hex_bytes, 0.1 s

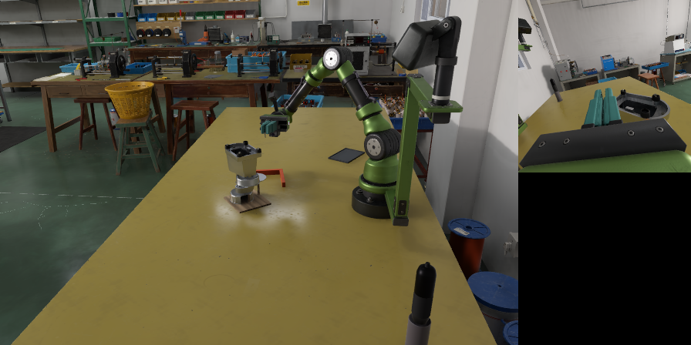R 7 399 1296, -32 -8 -94, -95 0 33, 6. Camera 648, -1 39 92, 100 4 0

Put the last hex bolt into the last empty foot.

7FB8AB7FF800800800FFF
